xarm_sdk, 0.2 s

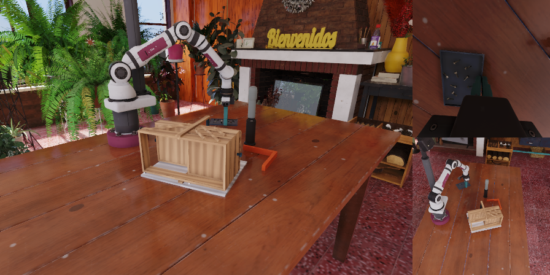R 163 448 16, -1 1 -100, 62 -78 -1, 3. Camera 954 -446 395, -67 65 -36, 69 72 -1
arm.set_servo_cartesian([163.4, 447.6, 15.6, -179.4, 0.2, 38.3])
arm.set_gripper_position(30)

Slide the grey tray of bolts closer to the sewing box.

arm.set_servo_cartesian([183.2, 437.3, 15.6, -180.0, 0.1, 42.9])
arm.set_gripper_position(0)
